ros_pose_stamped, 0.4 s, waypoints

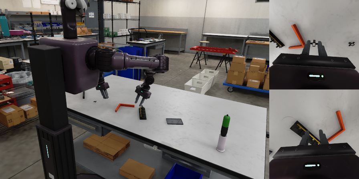R 495 -165 106, -13 31 -94, 8 95 30, 33. L 469 136 92, 13 -25 -96, 4 97 -25, 25. Base. Camera -655 -864 719, 79 51 -35, 55 -84 2
right_pose: {position: {x: 0.4953, y: -0.1647, z: 0.1059}, orientation: {x: -0.029, y: -0.985, z: -0.157, w: 0.071}}
right_gripper: {position: 0.0329}
left_pose: {position: {x: 0.4693, y: 0.1356, z: 0.0918}, orientation: {x: 0.012, y: 0.989, z: -0.127, w: 0.070}}
left_gripper: {position: 0.0248}
base: {forward: 0.0000, left: 0.0000, turn_left: 0.000}

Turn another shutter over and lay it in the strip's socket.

right_pose: {position: {x: 0.4612, y: -0.1286, z: 0.1381}, orientation: {x: 0.063, y: -0.909, z: -0.387, w: 0.140}}
left_pose: {position: {x: 0.4381, y: 0.0911, z: 0.1231}, orientation: {x: 0.184, y: 0.916, z: -0.283, w: 0.217}}
left_gripper: {position: 0.0126}
base: {forward: 0.0000, left: -0.0002, turn_left: 0.000}
